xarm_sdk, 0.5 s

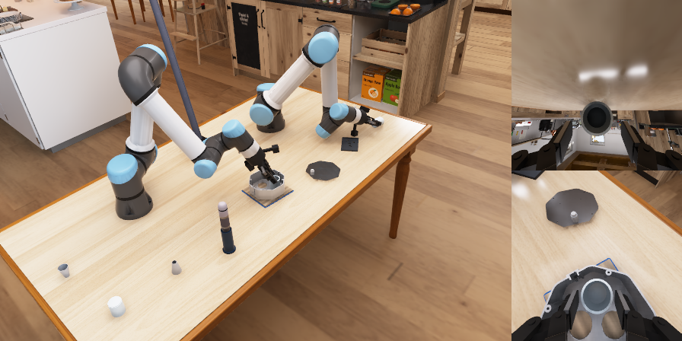R 429 19 76, 29 39 -87, 80 -61 0, 50. L 490 700 43, 18 85 -50, -98 20 -1, 66. Camera 1403 -985 1093, -59 56 -58, 72 69 -8
right.set_servo_cartesian([428.9, 19.3, 76.0, -179.8, -29.0, 52.7])
right.set_gripper_position(498)
left.set_servo_cartesian([490.5, 699.5, 43.4, -179.0, 59.9, -100.7])
left.set_gripper_position(655)

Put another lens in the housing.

right.set_servo_cartesian([390.8, -56.7, 108.0, -179.6, -19.3, 53.7])
right.set_gripper_position(538)
left.set_servo_cartesian([491.3, 709.1, 31.4, -179.1, 60.2, -101.1])
left.set_gripper_position(297)
